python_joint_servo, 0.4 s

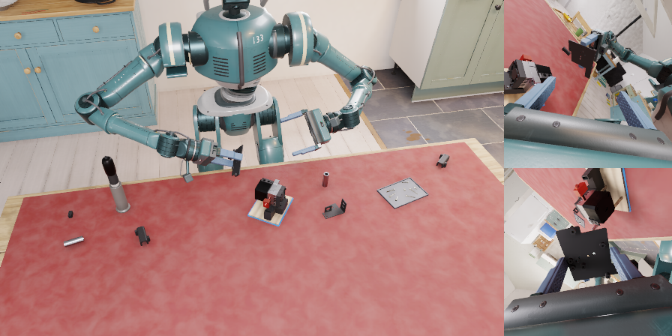R joints 51 60 -71 117 -57 35 -122, 389 -65 187, 6 92 -38, -57 -29 -77, 74. L joints -3 55 -12 123 124 -54 -37, 339 127 214, 10 -98 -18, -80 -18 57, 107. Torso joints 391. Base. Camera 1341 -159 1029, -73 12 -68, 17 99 -1
right.servo_j([0.889, 1.044, -1.235, 2.034, -0.988, 0.619, -2.128])
right.gripper.move(0.074)
left.servo_j([-0.053, 0.959, -0.201, 2.149, 2.166, -0.945, -0.647])
left.gripper.move(0.107)
torso.move(0.391)
base.move(0.000, 0.000, 0.000)

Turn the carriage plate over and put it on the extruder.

right.servo_j([0.501, 0.894, -1.007, 2.026, -0.674, 0.602, -2.652])
right.gripper.move(0.064)
left.servo_j([0.004, 0.682, -0.375, 2.030, 2.109, -1.002, -0.874])
